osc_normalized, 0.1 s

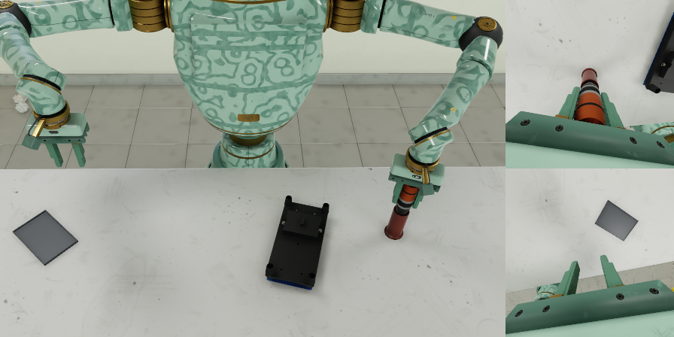R 398 -401 1004, 0 0 -100, 0 -100 0, 40. L 424 373 890, 0 -1 -100, -34 -94 1, 37. Base. Camera 1160 -12 1772, -69 2 -72, 1 100 1

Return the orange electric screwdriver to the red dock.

[0.000, 0.000, 0.000, 0.000, 0.000, 0.000, 0.28, 0.000, 0.000, 0.000, 0.000, 0.000, 0.000, 1.00, 0.000, 0.000, 0.000]
